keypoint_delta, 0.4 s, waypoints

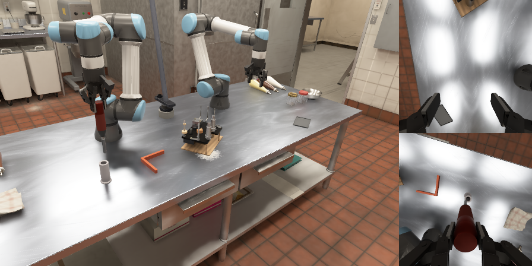R -369 419 1004, 0 100 2, -60 2 -80, 37. L 346 494 1602, 0 100 0, -61 0 79, 85. Camera 775, 2 46 89, 100 -4 0

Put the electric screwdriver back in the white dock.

R495518491476501469520499527 L500500500
